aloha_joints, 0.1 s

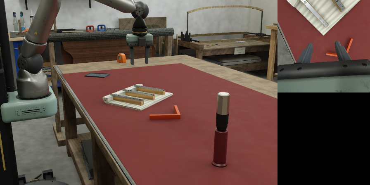R joints 42 23 17 92 -3 68 -109, 498 -235 227, 0 7 -100, 100 -10 -1, 56. Torso joints 430. Base. Camera -25 -1586 496, 34 90 -28, 93 -36 -2
[0.731, 0.394, 0.302, 1.602, -0.059, 1.190, -1.900, 0.51, 0.430, 0.000, 0.000, 0.000]

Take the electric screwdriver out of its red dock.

[0.732, 0.395, 0.302, 1.601, -0.058, 1.190, -1.902, 0.51, 0.430, 0.000, -0.010, 0.000]
